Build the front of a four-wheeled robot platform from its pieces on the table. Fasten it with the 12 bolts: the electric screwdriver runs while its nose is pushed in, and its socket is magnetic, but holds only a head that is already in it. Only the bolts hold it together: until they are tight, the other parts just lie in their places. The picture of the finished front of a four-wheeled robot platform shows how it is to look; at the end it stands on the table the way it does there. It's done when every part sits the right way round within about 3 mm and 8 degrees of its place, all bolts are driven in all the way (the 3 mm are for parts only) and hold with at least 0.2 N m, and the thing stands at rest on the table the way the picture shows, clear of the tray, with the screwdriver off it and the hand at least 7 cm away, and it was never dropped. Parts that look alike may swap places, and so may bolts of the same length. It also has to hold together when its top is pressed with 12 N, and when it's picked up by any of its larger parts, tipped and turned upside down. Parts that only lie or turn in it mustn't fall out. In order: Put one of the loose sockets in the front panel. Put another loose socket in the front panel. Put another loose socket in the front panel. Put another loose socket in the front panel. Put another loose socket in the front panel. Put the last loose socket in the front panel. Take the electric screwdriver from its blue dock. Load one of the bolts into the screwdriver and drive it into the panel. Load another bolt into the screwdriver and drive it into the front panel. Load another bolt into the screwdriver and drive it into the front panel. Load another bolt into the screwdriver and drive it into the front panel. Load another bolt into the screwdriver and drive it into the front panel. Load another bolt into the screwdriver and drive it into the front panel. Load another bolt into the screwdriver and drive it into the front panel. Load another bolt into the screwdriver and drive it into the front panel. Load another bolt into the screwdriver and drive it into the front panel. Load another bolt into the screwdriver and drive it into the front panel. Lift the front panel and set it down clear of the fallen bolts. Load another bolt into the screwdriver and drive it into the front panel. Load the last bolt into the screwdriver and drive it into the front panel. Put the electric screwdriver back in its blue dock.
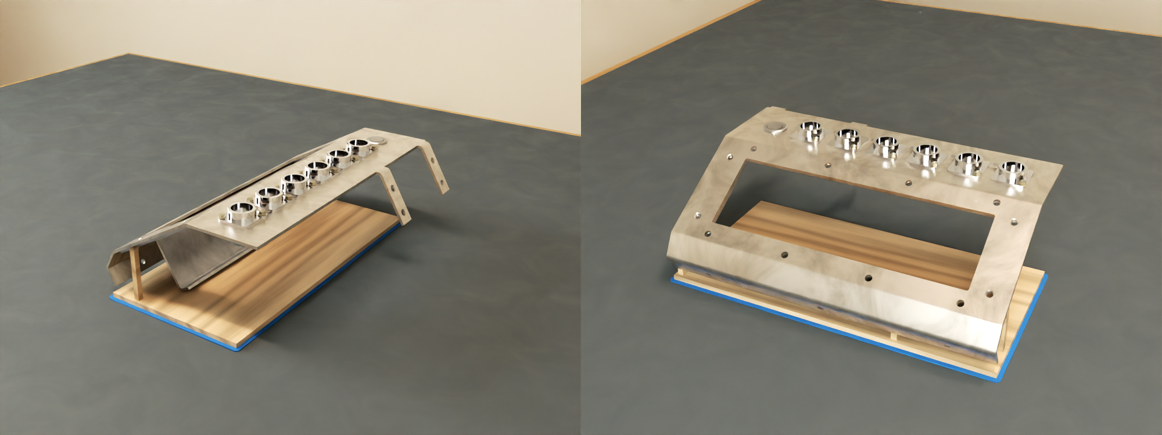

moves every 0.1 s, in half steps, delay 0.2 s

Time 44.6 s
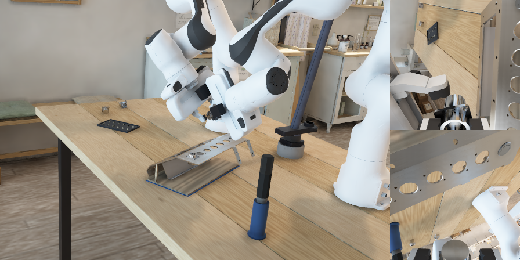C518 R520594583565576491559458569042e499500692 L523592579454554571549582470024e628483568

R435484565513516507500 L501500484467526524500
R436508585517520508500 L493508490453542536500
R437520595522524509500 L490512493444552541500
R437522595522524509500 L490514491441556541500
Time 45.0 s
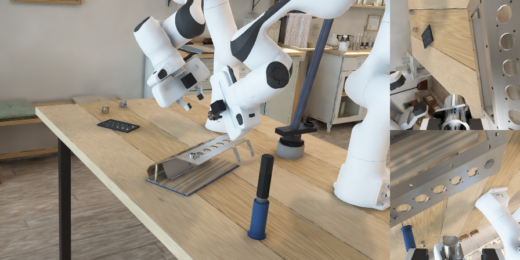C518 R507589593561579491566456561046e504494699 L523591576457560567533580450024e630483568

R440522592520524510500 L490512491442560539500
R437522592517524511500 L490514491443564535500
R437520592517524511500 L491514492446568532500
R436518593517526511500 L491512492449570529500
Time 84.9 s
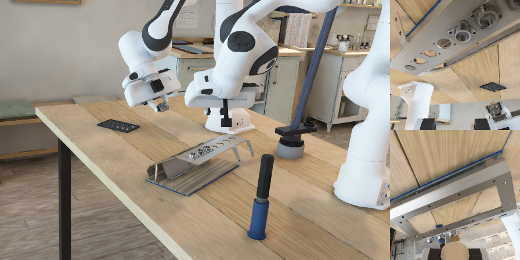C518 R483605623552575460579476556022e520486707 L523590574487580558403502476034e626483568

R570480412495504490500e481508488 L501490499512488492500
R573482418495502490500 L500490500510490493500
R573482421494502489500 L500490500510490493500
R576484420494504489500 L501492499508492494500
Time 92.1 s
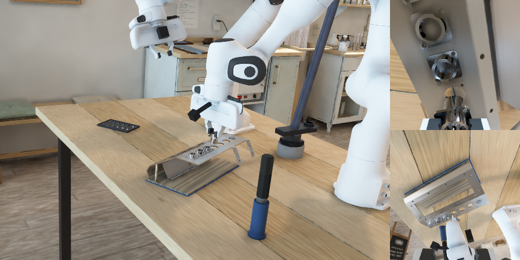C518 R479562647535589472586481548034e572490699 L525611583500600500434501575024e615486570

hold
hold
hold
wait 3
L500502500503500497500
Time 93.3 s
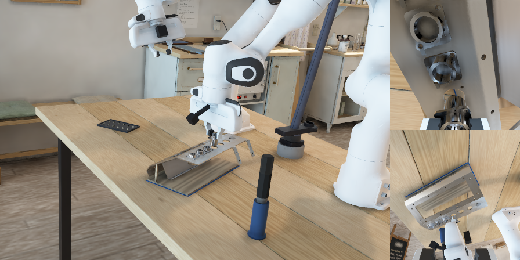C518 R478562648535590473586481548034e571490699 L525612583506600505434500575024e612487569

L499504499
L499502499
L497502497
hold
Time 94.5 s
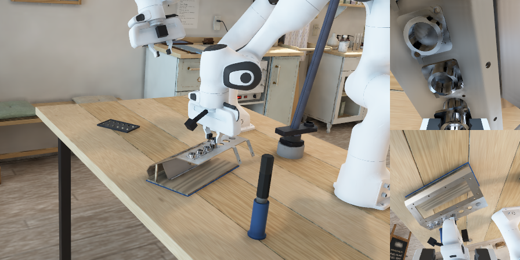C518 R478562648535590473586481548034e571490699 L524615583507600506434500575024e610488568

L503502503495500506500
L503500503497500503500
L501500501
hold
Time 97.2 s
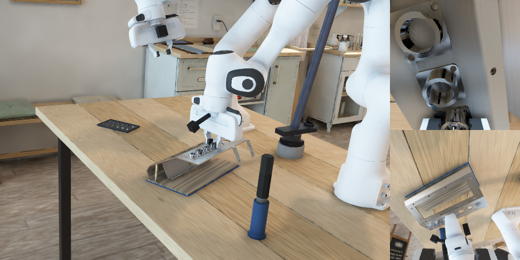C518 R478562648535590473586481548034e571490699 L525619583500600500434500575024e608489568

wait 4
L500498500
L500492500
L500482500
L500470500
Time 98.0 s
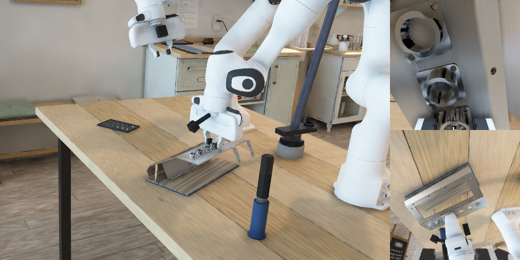C518 R478562648535590473586481548034e571490699 L525619583500600500434500575032e608488568

L501464501
L501468501
L500476500
hold
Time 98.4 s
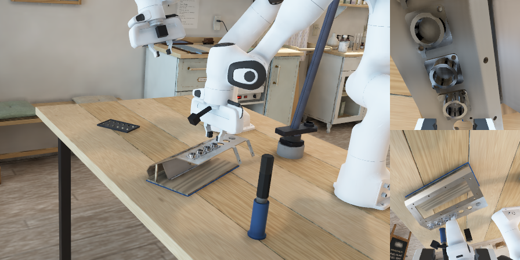C518 R478562648535590473586481548034e571490699 L525612583500600500434500575032e614486570

hold
L500500500
hold
hold
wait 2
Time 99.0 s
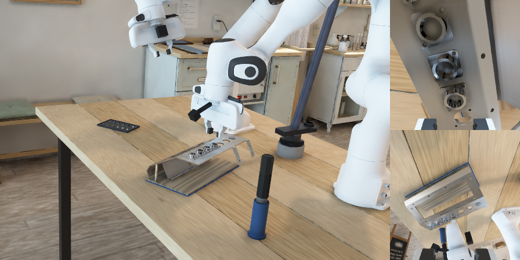C518 R478562648535590473586481548034e571490699 L525610583500600500434500575032e615486570

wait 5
L501498499500498500514
L508494494500494500500
L518486484500486500500
L537474466500472500500
L553462451500458500500
L565456435500448500500
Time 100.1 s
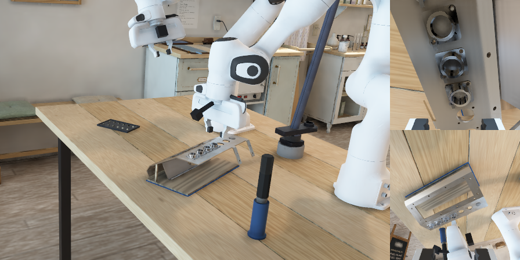C518 R478562648535590473586481548034e571490699 L527609582500600500430500572046e618485570

L571454426500444500500
L572456419500440500500
L570460418500440500500
L570468418500438497500
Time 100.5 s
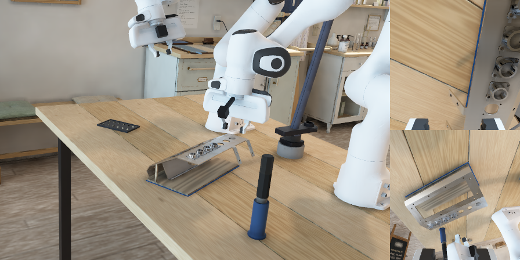C518 R478562648535590473586481548034e571490700 L541599567499600500407499538046e642482575

L570472418500438497500
L570478415500436497500
L569482417499436499500
L567488412499436499500
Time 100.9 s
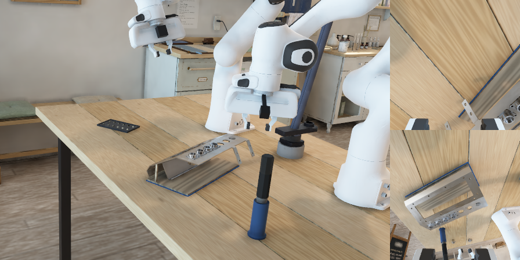C518 R478562648535590473586481548034e571490700 L554593552499600500400499499046e655484580

L564492410499436499500e509512541
L561500404500434497500
L558506404499434499500
L557514403499436499500
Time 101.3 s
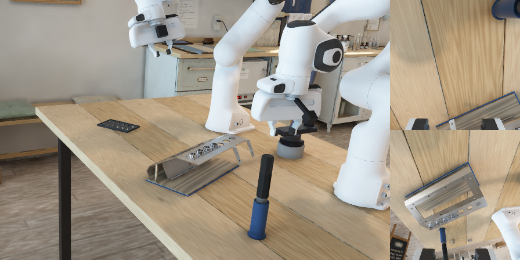C518 R478562648535590473586481548034e571490700 L570590531499600500415499448046e661487589

L555516401499436499500
L553524402499436499500
L548530400499436499500
L545536400499438499500
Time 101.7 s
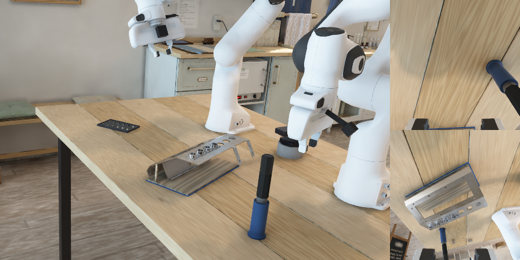C518 R478562648535590473586481548034e571490700 L581592513499600501444500417046e655486588

L543540401499438499500
L538544399499440499500
L537548398499442499500
L534552401499442499500
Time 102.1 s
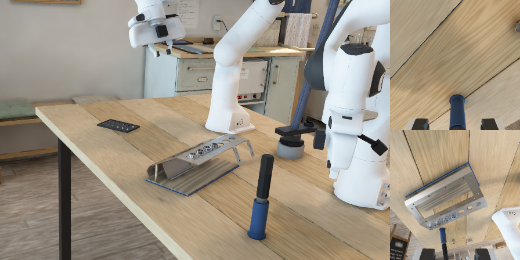C518 R478562648535590473586481548034e571490700 L590599493499600501487501401046e643482575

L533556405499444499500
L529556410499448499500
L523554416497452500500
L516542436497464500500
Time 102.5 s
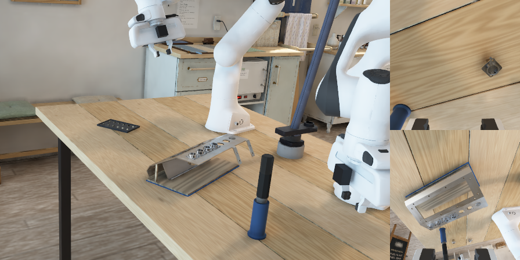C518 R478562648535590473586481548034e571490700 L597610472500600501529501404046e634483554

L511528456497478500500
L505514477497490500500
L501506493
hold
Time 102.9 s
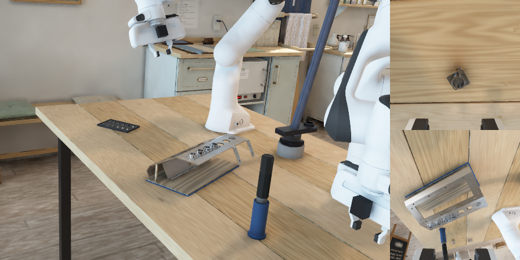C518 R478562648535590473586481548034e571490700 L601619458500600500554500416046e629489538

L499500499500500500500
hold
hold
hold
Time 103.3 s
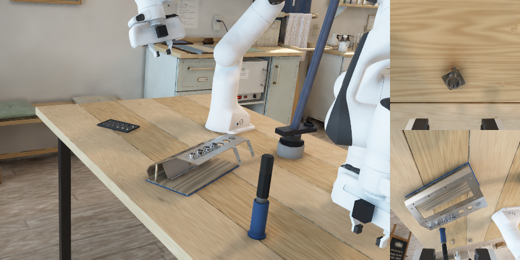C518 R478562648535590473586481548034e571490700 L601619458500600500555500416046e629489538

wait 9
L500504500500498500500
L497514500500492500500
L494530497500486500500
L490550496500476500500
L490558496500472500500
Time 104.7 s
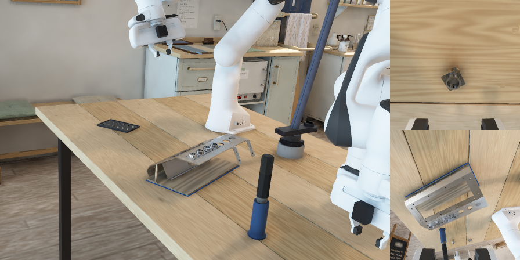C518 R478562648535590473586481548034e571490700 L601620457500600500557500418046e629489537

L491548498500478500500
L496528496500486500500
hold
hold
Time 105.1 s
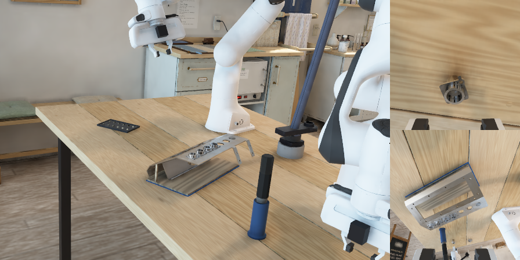C518 R478562648535590473586481548034e571490700 L599631457500600500570500429046e625494529

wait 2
L500500500
hold
L499508501e505504491
L499518501
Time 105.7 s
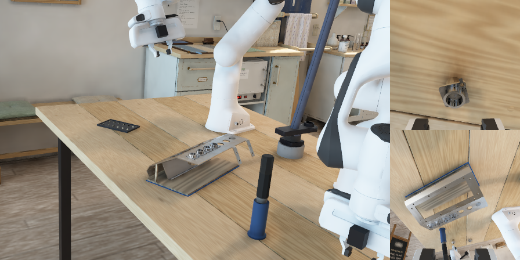C518 R478562648535590473586481548034e571490700 L599632456500600500572500431046e624495528

L499530501
L499536501
L500534500
L500524500
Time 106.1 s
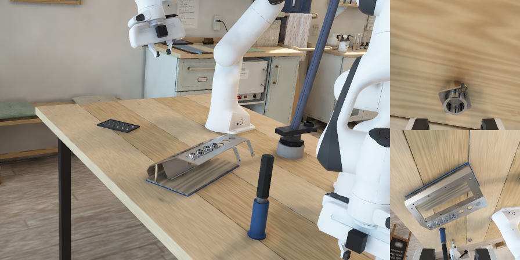C518 R478562648535590473586481548034e571490700 L599635457500600500572500431046e624497525

L500512500
L500504500
hold
hold
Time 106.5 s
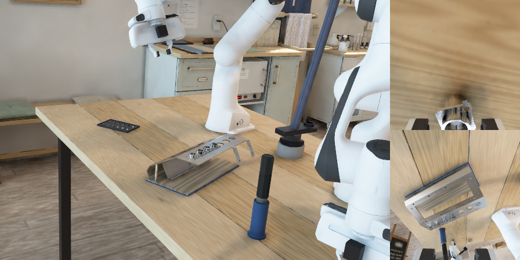C518 R478562648535590473586481548034e571490700 L599641457500600501572500431046e622500521

hold
L500500500500500500460
L500500500500500500460
L500500500500500500460
L500500500500500500464
hold
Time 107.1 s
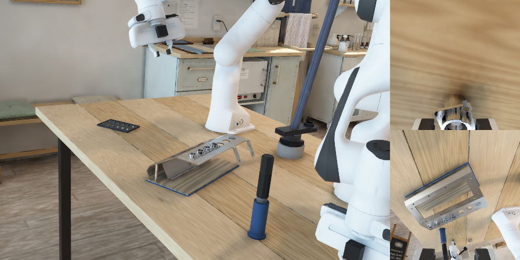C518 R478562648535590473586481548034e571490700 L599641457500600500572500431024e622500521

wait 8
L500490500
L500474500
L499448504
L498426514
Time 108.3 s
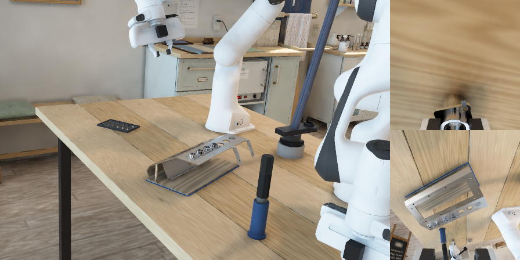C518 R478562648535590473586481548034e571490700 L599640457500600500572500431024e623498523

L489430544
L478454577
L471476599500502500500
L469482602
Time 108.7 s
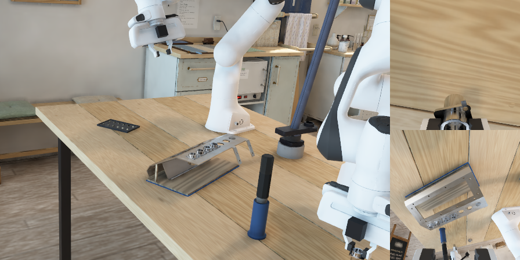C518 R478562648535590473586481548034e571490700 L597626463500600500572500431024e627490537

L465482603503504500500
L459484606
L459482606
L458482605500502500500
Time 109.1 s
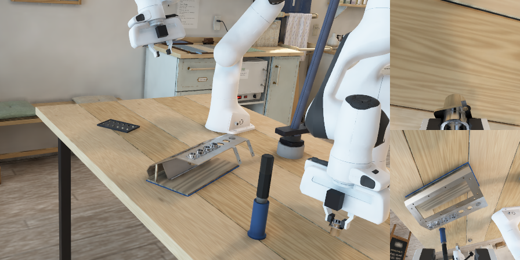C518 R478562648535590473586481548034e571490700 L591623482500600500571500430024e629486547

L455484602
L455486602503504500500
L455486602
L455484602
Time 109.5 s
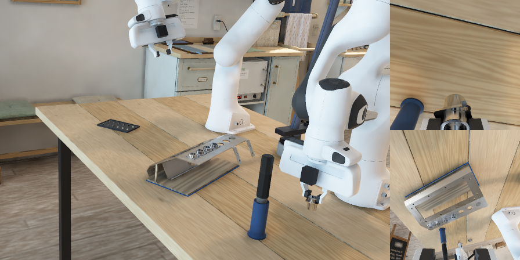C518 R478562648535590473586481548034e571490700 L582619504500600499571499429024e632483562

L452482602501502501500
L452480600501504501500
L450482598
L447484598
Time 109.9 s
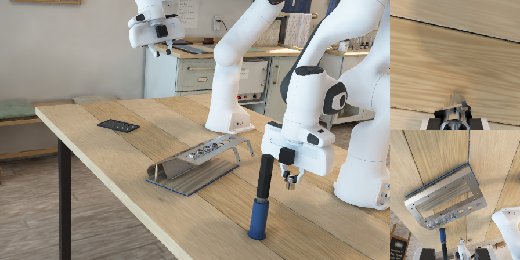C518 R478562648535590473586481548034e571490700 L573616525500600500570500429024e637482573

L445484599503504500500
L442482599
L440482597
L440484594
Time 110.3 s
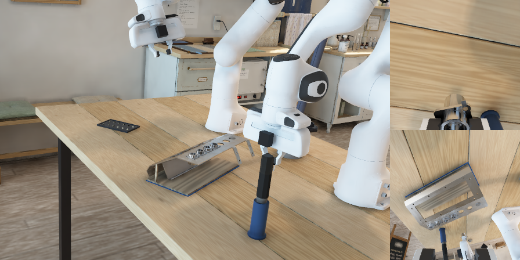C518 R478562648535590473586481548034e571490700 L562613546500600500569500428024e640483579

L439484596501504501500
L437482597
L435482598
L433484593
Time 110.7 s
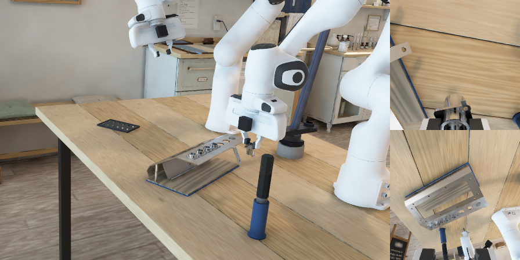C518 R478562648535590473586481548034e571490700 L550609566500600500568500427024e638483580

L434494586504504501500
L441504576
L458516551
L480526522501500501500
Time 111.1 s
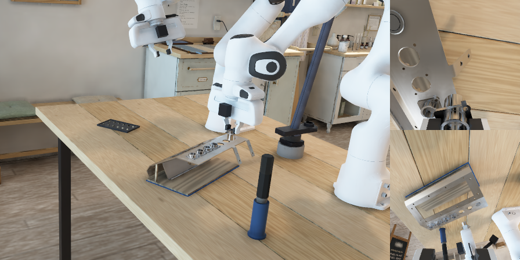C518 R478562648535590473586481548034e571490700 L535607587500600500566500425024e625484576

L493522505
L497510500
hold
hold
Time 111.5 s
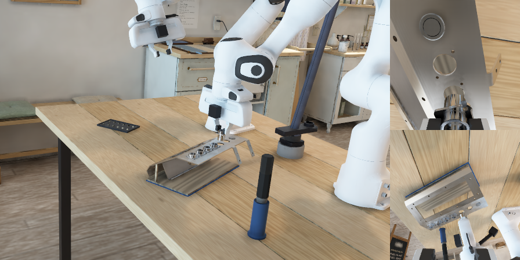C518 R478562648535590473586481548034e571490700 L531611592500600501566501425024e619485572

hold
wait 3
L500502500499500501500
L500506500495500506500
L500510500491500510500
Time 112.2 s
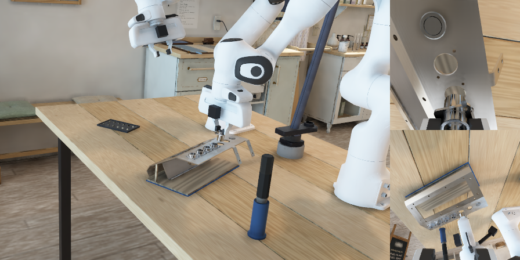C518 R478562648535590473586481548034e571490700 L531611592499600501566501425024e619485572

L500512500488502513500
L500514503489502515500
L502510504
L503506503
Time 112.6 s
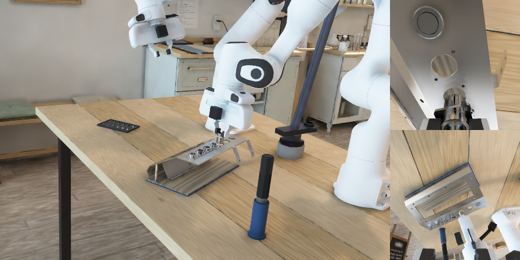C518 R478562648535590473586481548034e571490700 L531613592490599492566501425024e617485571

L500502500500500500500
L501502501
hold
L503502503
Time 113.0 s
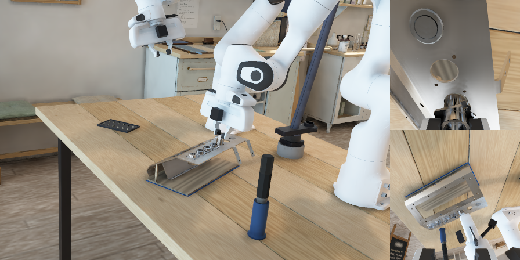C518 R478562648535590473586481548034e571490700 L531614592489599492566501425024e617485571

L503502503
hold
L500500500504500496500
L499500499507500493500
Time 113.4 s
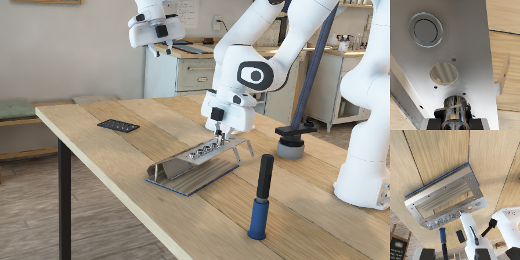C518 R478562648535590473586481548034e571490700 L531614592489599492566501425024e617485571

L499502499508500491500
L499502499508500491500
L497502497508500491500
L497502497508500491500
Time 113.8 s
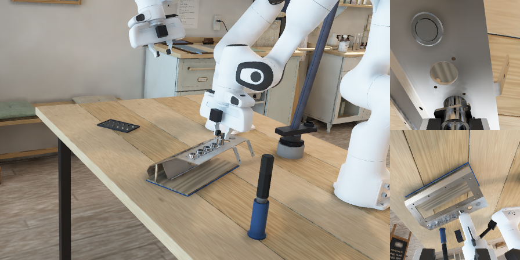C518 R478562648535590473586481548034e571490700 L531615592494600497566501425024e616486570

hold
hold
hold
hold
